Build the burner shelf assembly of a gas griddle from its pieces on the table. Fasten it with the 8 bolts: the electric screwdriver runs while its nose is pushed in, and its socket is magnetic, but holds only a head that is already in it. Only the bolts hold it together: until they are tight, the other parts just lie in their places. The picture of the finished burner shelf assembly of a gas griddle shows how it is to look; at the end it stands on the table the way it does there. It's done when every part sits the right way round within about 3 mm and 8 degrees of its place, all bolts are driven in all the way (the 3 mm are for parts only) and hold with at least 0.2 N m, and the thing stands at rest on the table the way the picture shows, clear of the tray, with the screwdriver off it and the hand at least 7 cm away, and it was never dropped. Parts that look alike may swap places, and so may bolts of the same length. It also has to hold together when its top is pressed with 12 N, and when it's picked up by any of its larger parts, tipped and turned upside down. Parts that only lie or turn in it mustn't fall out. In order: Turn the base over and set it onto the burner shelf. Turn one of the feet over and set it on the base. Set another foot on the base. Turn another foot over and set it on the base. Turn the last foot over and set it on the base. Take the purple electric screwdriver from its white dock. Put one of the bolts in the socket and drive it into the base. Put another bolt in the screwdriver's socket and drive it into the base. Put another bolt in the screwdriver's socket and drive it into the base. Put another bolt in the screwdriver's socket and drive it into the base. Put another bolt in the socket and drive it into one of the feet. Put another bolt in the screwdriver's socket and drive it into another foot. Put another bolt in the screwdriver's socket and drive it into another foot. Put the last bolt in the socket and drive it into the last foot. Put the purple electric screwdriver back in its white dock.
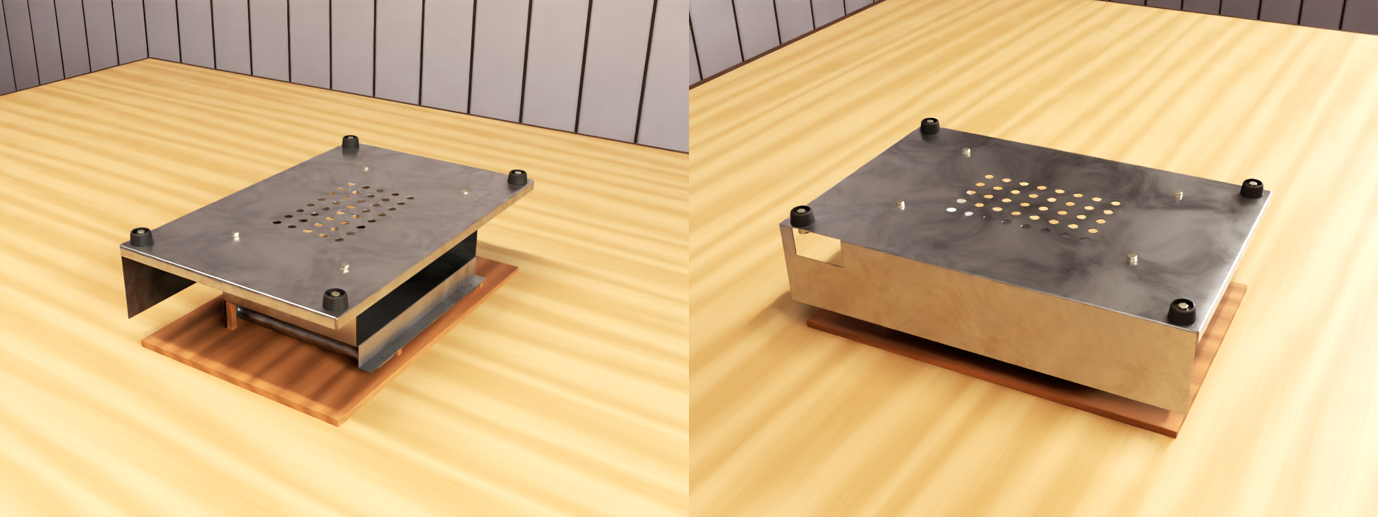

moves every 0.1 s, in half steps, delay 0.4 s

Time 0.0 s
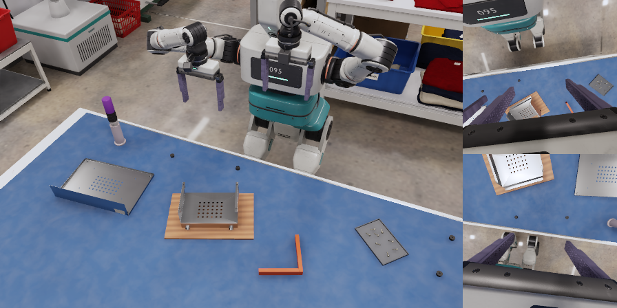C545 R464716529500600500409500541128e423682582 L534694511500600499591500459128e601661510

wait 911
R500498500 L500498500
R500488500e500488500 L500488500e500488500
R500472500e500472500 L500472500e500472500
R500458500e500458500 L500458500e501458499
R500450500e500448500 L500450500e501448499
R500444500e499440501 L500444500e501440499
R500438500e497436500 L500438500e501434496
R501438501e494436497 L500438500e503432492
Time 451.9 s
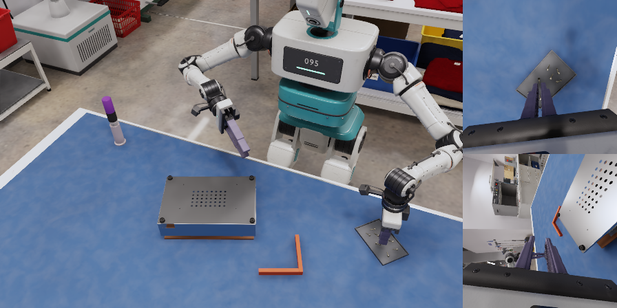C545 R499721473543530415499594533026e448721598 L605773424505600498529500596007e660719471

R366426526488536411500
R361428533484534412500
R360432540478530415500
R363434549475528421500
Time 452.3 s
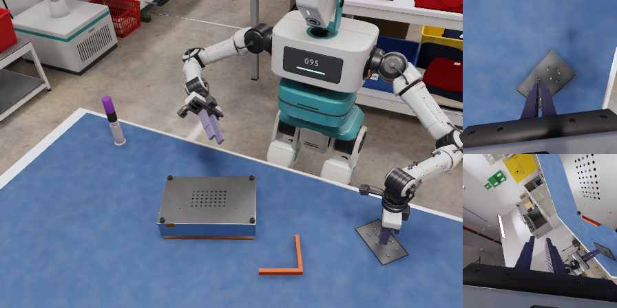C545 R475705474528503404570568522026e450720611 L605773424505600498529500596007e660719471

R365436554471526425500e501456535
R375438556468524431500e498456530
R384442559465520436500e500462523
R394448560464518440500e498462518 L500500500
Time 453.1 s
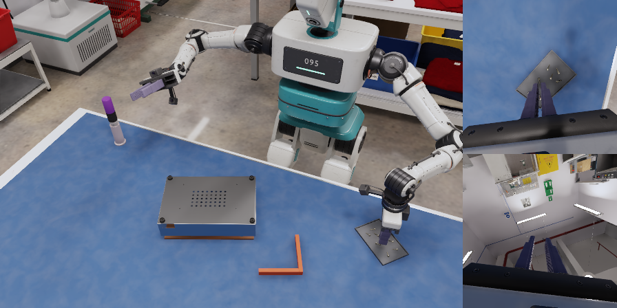C545 R417676495469467411589457485026e453708628 L605773424505600498529500596007e660719471

R447474541470510470500e494478500 Le503496500
R456478535475508474500e496480499
R463484531477506477500
R473490524482506484500e496488499
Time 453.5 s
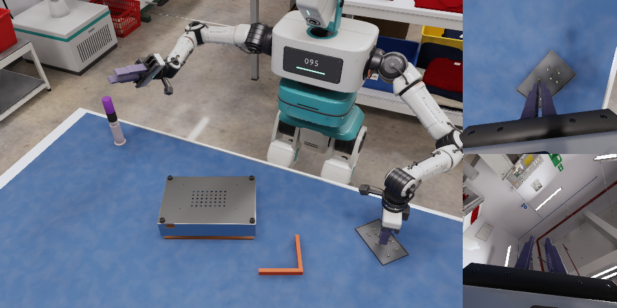C545 R399667507448461424566425494026e453701630 L605773424505600498529500596007e660719471

R480490517486504489500
R489496508493502493500
R494496506497502497500
hold
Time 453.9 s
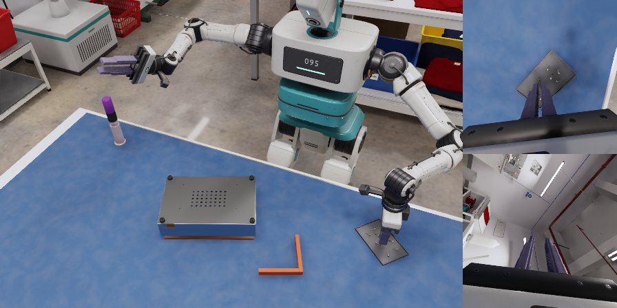C545 R390663514436458435550414506026e452697631 L605773424505600498529500596007e660718471

hold
hold
hold
hold
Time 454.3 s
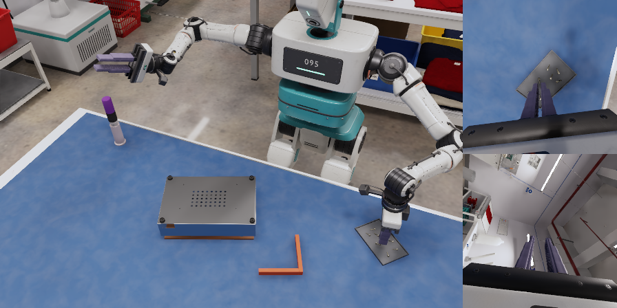C545 R387662516433458438546412509026e452696630 L605773424505600498529500596007e660719471

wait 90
R501500501500500500540
R504504518493506493540
R505510542483514483540
R507522569470524473540
R509536589461532463540
R508550596456534456523
R504558595454532450500
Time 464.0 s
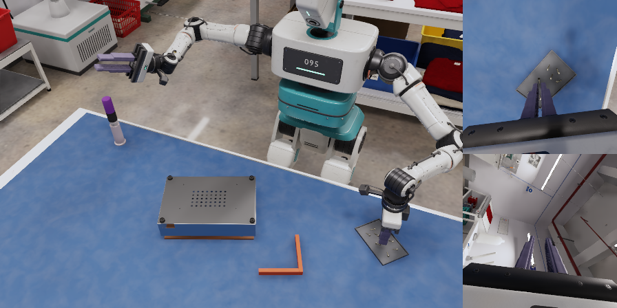C545 R388663517431459440545411510026e452696631 L605773424505600498529500596007e660719471

R500568588454530447500
R500578576455526446500
R498586564456520445500
R495590555458514446500
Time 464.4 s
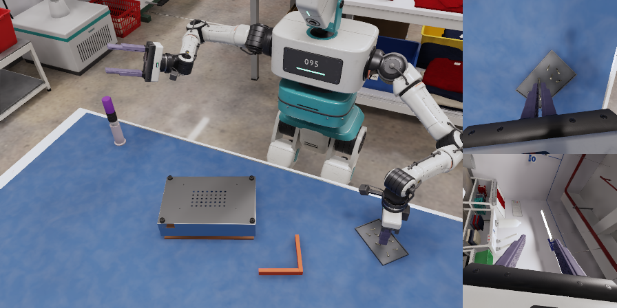C545 R390670535411467467524407527070e454700633 L605773424505600498529500596007e660719471

R493596544461512446500
R488600534459512445500e520540500
R484602524456512445500
R482600518455510443500
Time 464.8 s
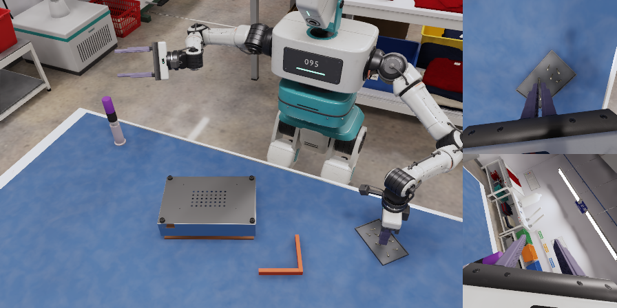C545 R390687552400500490495417556070e455705632 L605773424505600498529500596007e660719471

R477598508454510445500e514544489
R475598497454510447500
R477584491461508457500
R480562489469504469500
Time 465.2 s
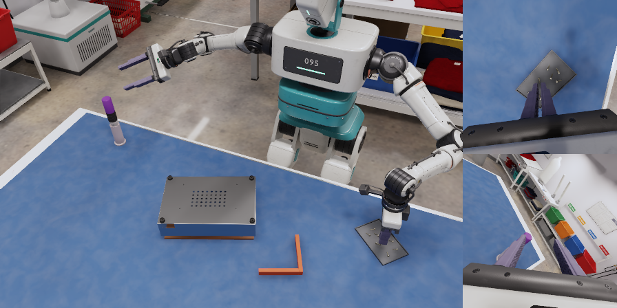C545 R387709560408539493471447580070e460715632 L605773424505600498529500596007e660718471

R489534491482502482500
R496512496493500493500
hold
hold
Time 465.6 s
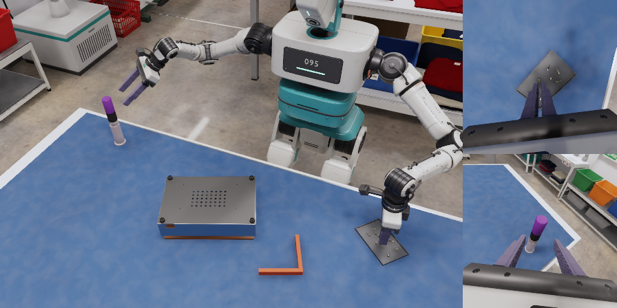C545 R382729560428567480465489593070e463724629 L605773424505600498529500596007e660719471

hold
hold
hold
hold
